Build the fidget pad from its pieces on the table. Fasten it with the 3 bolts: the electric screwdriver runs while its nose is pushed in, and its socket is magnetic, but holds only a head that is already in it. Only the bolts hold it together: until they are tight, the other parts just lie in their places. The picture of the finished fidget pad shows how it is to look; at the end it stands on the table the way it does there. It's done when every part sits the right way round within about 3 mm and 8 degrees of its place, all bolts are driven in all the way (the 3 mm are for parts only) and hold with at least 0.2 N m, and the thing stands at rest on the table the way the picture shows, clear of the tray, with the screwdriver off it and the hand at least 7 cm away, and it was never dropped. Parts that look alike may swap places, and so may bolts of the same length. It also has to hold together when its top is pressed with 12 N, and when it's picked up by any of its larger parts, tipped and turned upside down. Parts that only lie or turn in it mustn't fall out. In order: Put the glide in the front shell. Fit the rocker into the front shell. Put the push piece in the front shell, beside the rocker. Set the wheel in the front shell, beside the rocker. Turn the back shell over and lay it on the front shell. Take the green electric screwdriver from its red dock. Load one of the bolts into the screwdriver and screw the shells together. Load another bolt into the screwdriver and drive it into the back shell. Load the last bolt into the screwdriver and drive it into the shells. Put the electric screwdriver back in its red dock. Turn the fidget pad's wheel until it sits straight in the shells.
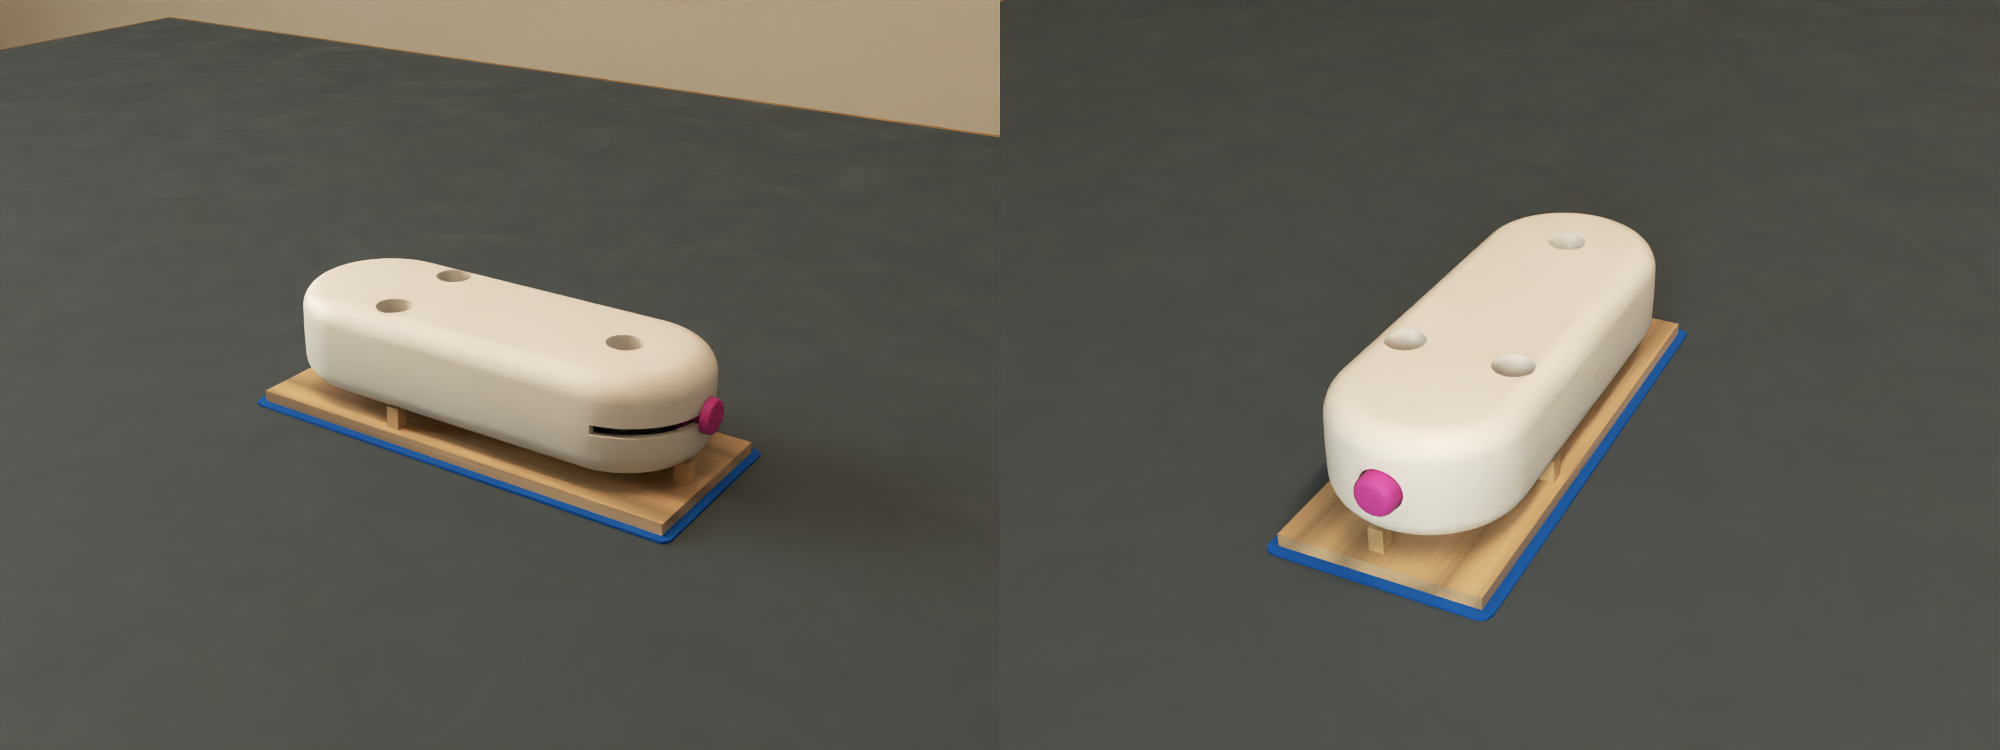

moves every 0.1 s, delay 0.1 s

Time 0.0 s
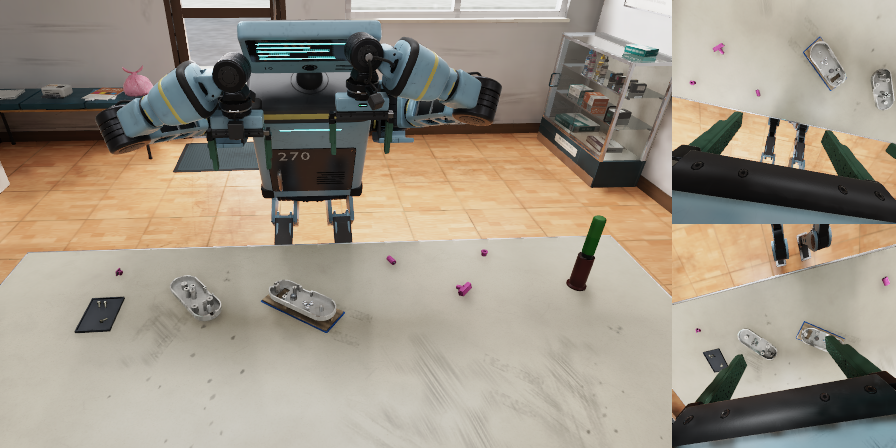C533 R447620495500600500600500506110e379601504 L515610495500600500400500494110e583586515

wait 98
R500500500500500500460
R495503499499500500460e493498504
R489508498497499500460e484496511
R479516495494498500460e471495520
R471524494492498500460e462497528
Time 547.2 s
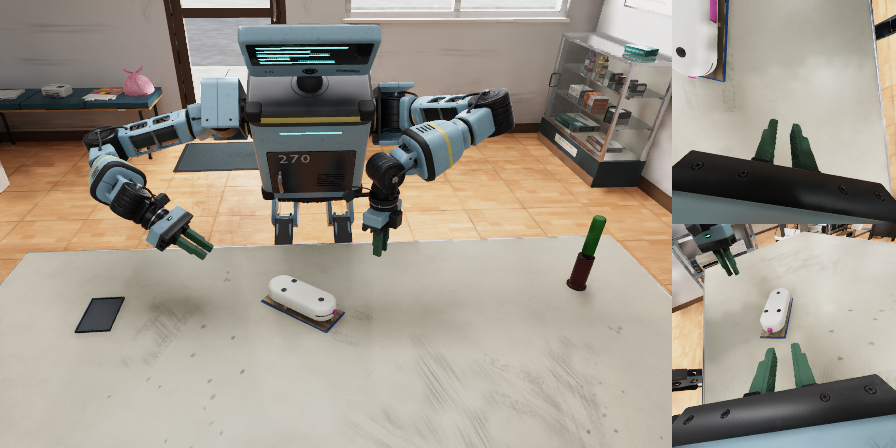C533 R426666474583550475472500404021e340633554 L531671483500600499554501584019e595594520

L520497502
L510498501
hold
hold
hold
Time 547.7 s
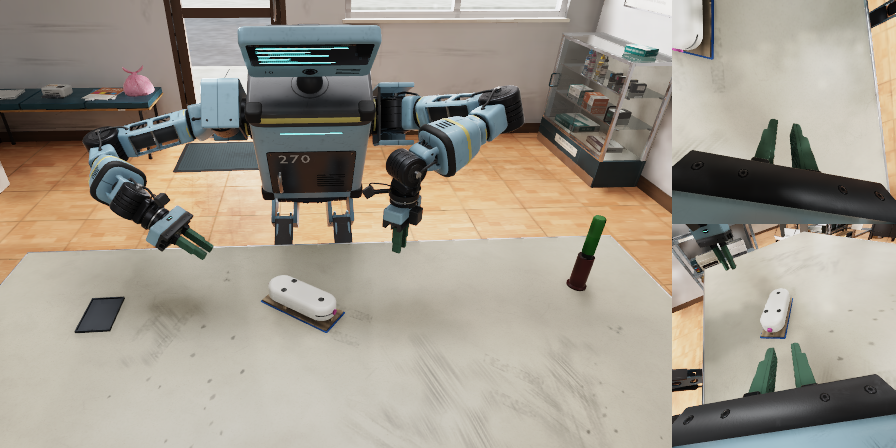C533 R426666474583550475472500404021e340633554 L540669484500600499554501584019e602595526

hold
hold
hold
hold
hold
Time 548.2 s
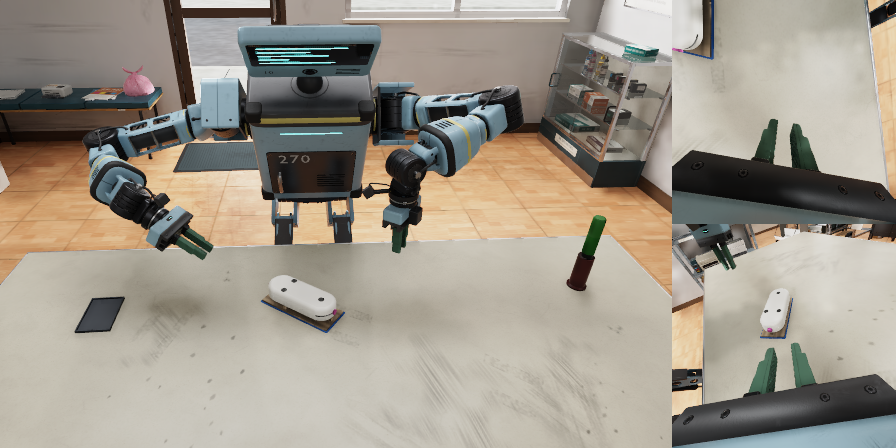C533 R426666474583550475472500404021e340633554 L540669484500600499554500584019e602595526

hold
hold
hold
hold
hold
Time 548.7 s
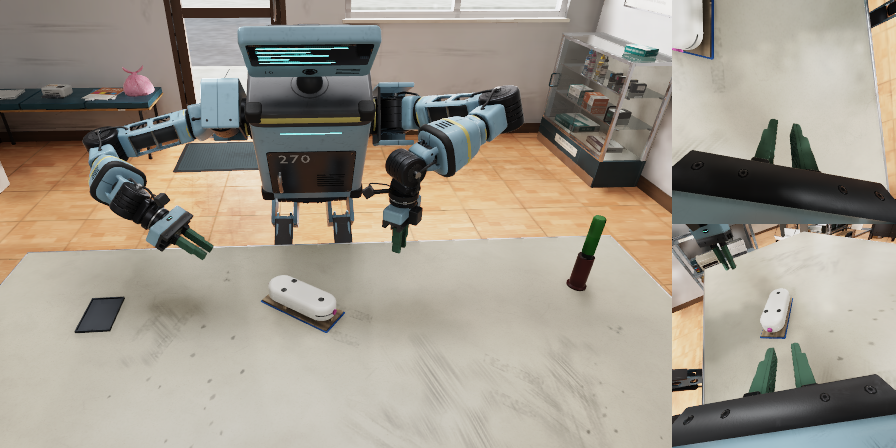C533 R426666474583550475472500404021e340633554 L540669484500600499554500584019e602595526

done
